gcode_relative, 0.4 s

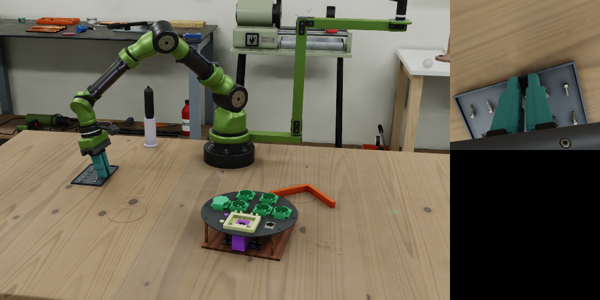R 215 -353 779, 4 24 -97, 99 -16 0, 10. Camera 1726 242 1466, -92 -14 -36, -15 99 1

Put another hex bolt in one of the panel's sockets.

G91 G1 X0.0 Y0.0 Z0.0 A0.0 B0.0 C0.0 S7.0
